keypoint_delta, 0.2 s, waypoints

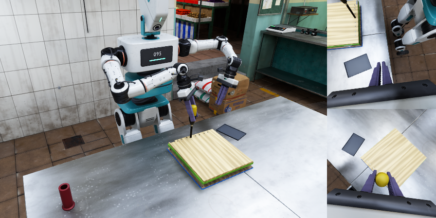R 168 620 1072, 31 94 -13, -40 0 -92, 37. L 352 666 1334, -29 94 -18, -51 1 86, 6. Base. Camera 1555, 1 47 88, 100 -2 0

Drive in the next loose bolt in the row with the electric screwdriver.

R501493499493500491501500509 L500500500498500503502500495 B500500500
